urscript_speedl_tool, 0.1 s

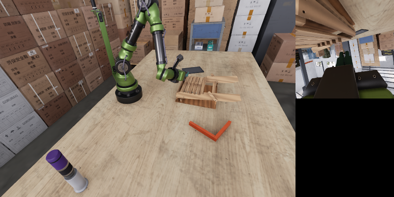R 184 381 719, 66 38 65, -70 -1 71, 6. Camera 504, -6 60 80, 100 10 0

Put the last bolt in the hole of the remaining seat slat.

speedl(in_tool([0.056, -0.067, -0.173, 0.10, -0.64, 0.05]), a=5)
rq_move(255)
